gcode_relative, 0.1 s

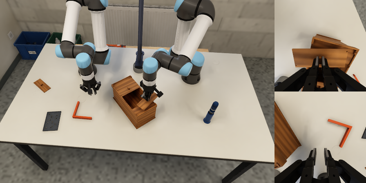R 410 -274 181, 0 2 -100, 27 -96 -1, 22. L 443 84 204, 0 0 -100, 81 -59 0, 7. Camera 1195 72 1197, -62 -5 -78, -8 100 0

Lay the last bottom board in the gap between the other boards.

T1 G91 G1 X1.0 Y-21.6 Z-3.8 A0.0 B0.0 C-2.2 S21.8
T2 G91 G1 X-3.0 Y-12.0 Z1.1 A-0.1 B0.1 C-3.7 S0.0
